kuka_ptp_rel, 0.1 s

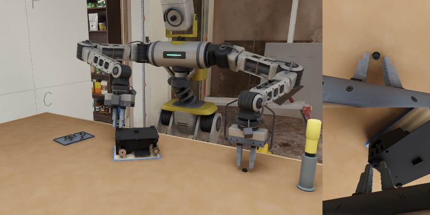R joints 94 28 -106 105 -103 69 -113, 455 -68 99, 24 6 -97, -23 97 0, 16. L joints 50 72 -63 94 78 -80 20, 408 421 28, -1 0 -100, -1 -100 0, 28. Torso joints 363. Base. Camera 1280 602 418, -84 -48 -23, -50 87 0

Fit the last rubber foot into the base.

R: PTP_REL {A1 -0.12, A2 -0.02, A3 -0.07, A4 -0.03, A5 -0.14, A6 -0.09, A7 0.04}
R: GRIP(11.6)
